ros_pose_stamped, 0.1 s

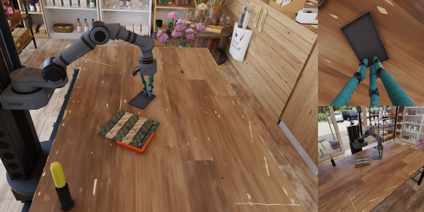R 684 70 24, 8 -2 -100, -96 25 -9, 21. Base. Camera 624 -1090 802, 9 80 -60, 100 -6 6
pose: {position: {x: 0.6840, y: 0.0704, z: 0.0240}, orientation: {x: -0.612, y: 0.790, z: -0.032, w: 0.028}}
gripper: {position: 0.0211}
base: {forward: 0.0000, left: 0.0000, turn_left: 0.000}

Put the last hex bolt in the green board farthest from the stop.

pose: {position: {x: 0.6828, y: 0.0628, z: 0.0211}, orientation: {x: -0.612, y: 0.789, z: -0.033, w: 0.027}}
gripper: {position: 0.0213}
